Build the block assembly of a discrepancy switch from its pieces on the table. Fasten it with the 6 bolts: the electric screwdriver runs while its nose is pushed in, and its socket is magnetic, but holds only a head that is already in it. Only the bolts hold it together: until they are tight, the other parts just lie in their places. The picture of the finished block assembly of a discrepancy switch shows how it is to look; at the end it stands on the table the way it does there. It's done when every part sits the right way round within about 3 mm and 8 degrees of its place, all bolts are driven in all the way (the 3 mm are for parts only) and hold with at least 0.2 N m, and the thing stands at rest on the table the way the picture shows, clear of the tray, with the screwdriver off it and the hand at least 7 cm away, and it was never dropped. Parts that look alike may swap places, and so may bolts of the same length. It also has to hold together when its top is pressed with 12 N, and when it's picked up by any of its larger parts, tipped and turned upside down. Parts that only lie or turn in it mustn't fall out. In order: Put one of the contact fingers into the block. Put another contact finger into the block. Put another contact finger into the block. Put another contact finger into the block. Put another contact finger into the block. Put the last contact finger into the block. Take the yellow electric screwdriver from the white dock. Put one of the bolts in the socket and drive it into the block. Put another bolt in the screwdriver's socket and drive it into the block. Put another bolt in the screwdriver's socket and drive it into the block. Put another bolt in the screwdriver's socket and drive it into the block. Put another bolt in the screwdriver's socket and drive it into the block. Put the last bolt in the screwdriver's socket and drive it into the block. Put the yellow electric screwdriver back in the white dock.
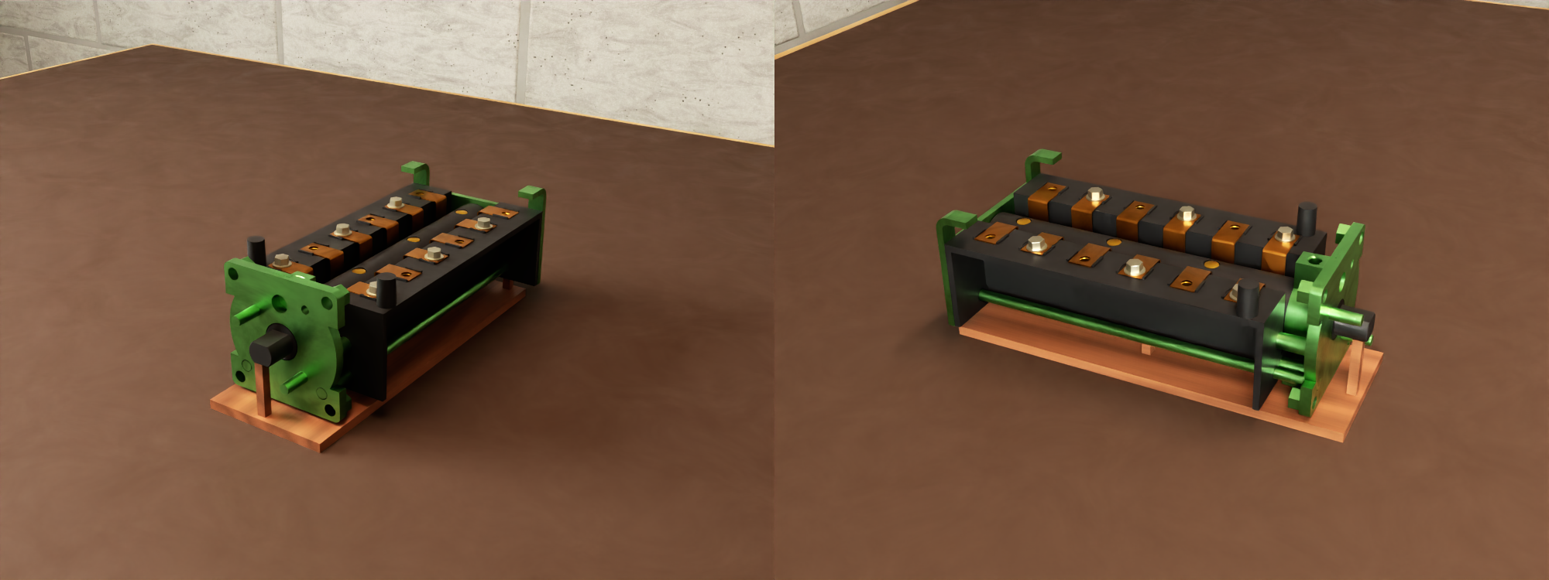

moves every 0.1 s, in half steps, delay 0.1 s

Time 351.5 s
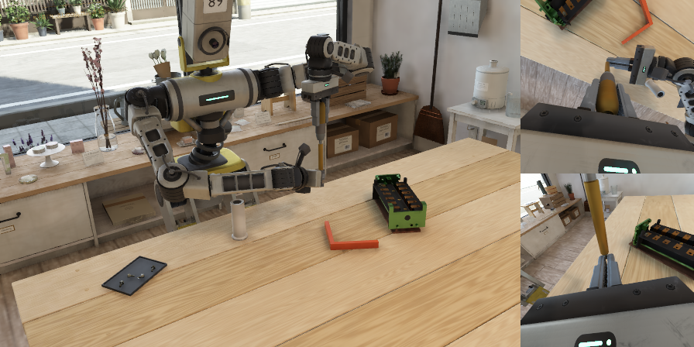C523 R538655608556533576582489445004e435635563 L537614609500600499428499430029e575582667

R496498502507500509500 L500500502504464500500
L500500500502424500500e498486502
L500500500502402500500
R498500500 L498500498502398500500
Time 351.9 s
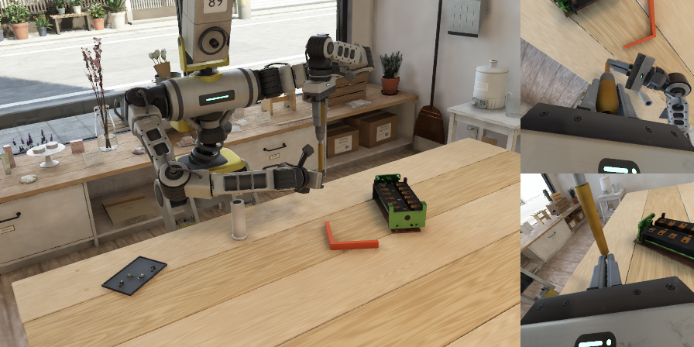C523 R537655608552533579583500444004e436634563 L537614609500600499455499411029e575580667

L500500498502398500500
R500502500 L500500498502400500500
L500500500502432500500
L500498500502474500500
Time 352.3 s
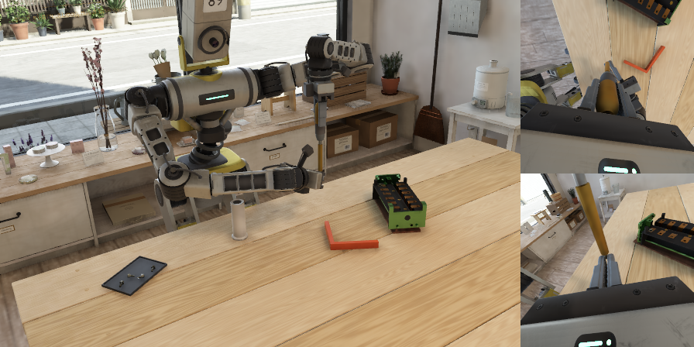C523 R537655608553532579583500444004e436634563 L537614608499600499529500404029e575578667

hold
hold
hold
hold
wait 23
